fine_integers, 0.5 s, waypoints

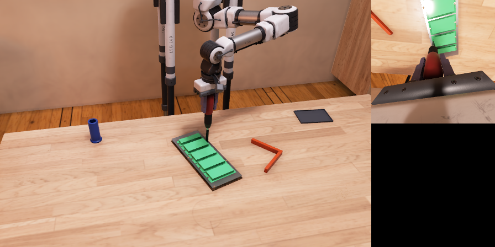R 664 -101 185, -1 0 -100, 31 -95 0, 35. Base. Camera 1693 -405 894, -79 17 -59, 20 98 0
66370,-10121,18452,30989,4987,-151,3462,0,0,0

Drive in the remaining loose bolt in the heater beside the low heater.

66451,-10152,18801,31012,4719,-180,0,-47,-35,4
